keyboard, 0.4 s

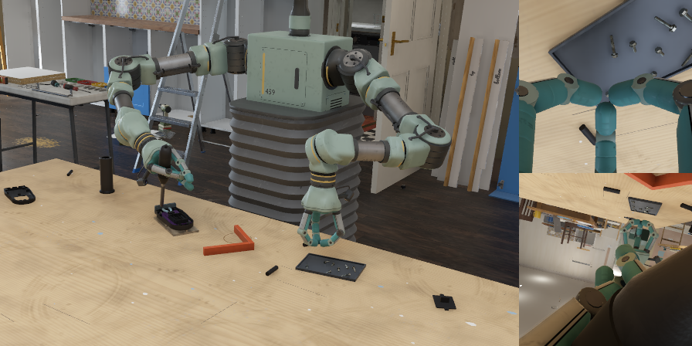R -179 534 1662, 66 43 -62, 74 -23 63, 25, tips 0 26 135, 12 12 156, -15 8 155. L 161 638 1520, -2 100 -7, 91 -1 -41, 8, tips 0 12 133, 10 -6 133, -10 -6 132. Base. Camera 689, 1 29 96, 100 -3 0

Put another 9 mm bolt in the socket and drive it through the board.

R> index 2 1 0 L> d35 f9 s31 k2 q26 l1
